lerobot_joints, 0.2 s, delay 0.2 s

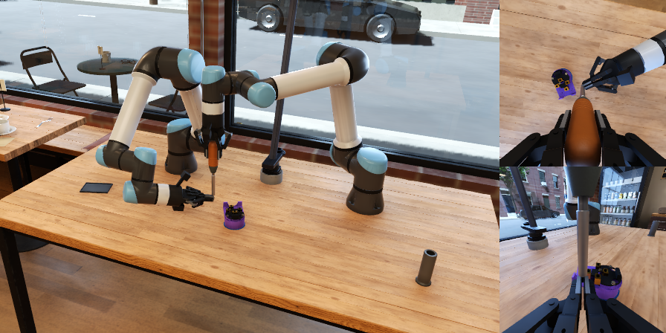R joints -2 29 109 67 43 14, 415 -121 855, -62 75 -22, 77 64 0, 2. L joints 44 17 81 98 90 54, 402 -103 1037, -1 0 -100, 17 -98 0, 35. Camera 1699 484 1664, -85 -30 -43, -35 94 4
{"right_j1.pos": -1.8, "right_j2.pos": 29.1, "right_j3.pos": 109.0, "right_j4.pos": 67.0, "right_j5.pos": 42.9, "right_j6.pos": 14.2, "right_grip.pos": 3, "left_j1.pos": 44.5, "left_j2.pos": 16.5, "left_j3.pos": 81.4, "left_j4.pos": 98.2, "left_j5.pos": 90.0, "left_j6.pos": 54.5, "left_grip.pos": 41}

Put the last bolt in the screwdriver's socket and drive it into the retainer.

{"right_j1.pos": -1.9, "right_j2.pos": 29.1, "right_j3.pos": 108.8, "right_j4.pos": 66.4, "right_j5.pos": 42.8, "right_j6.pos": 13.8, "right_grip.pos": 0, "left_j1.pos": 44.3, "left_j2.pos": 16.0, "left_j3.pos": 81.8, "left_j4.pos": 98.8, "left_j5.pos": 89.5, "left_j6.pos": 54.2, "left_grip.pos": 29}
